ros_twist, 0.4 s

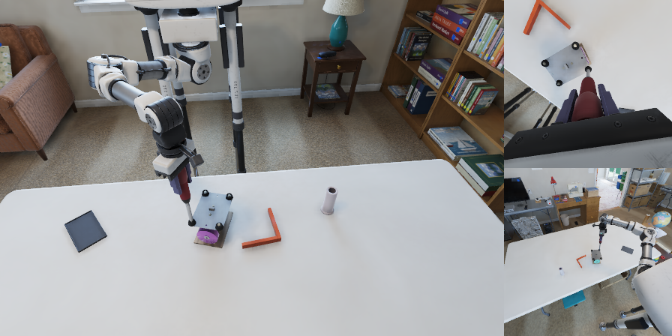R 784 -18 273, 0 1 -100, 86 -51 -1, 37. Base. Camera 1349 125 851, -72 6 -69, 9 100 -1

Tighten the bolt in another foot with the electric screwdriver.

twist: {linear: {x: 0.001, y: 0.000, z: -0.005}, angular: {x: 0.00, y: 0.00, z: 0.00}}
gripper: {position: 0.027}
cmd_vel: {linear: {x: 0.000, y: 0.000}, angular: {z: 0.000}}
